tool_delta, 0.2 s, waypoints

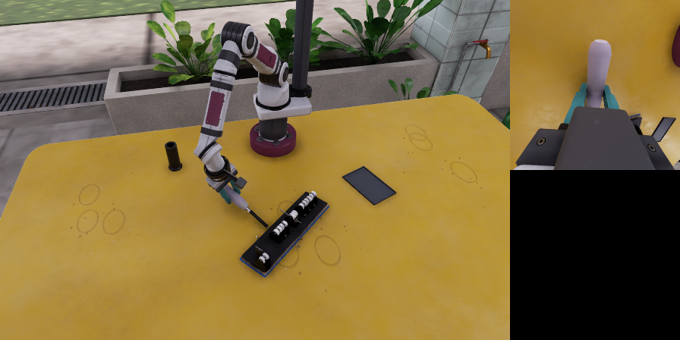R -86 814 768, 18 95 25, 68 -31 66, 29. Camera 860, -2 68 73, 100 2 0

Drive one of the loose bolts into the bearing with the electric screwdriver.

R499500499500500500471
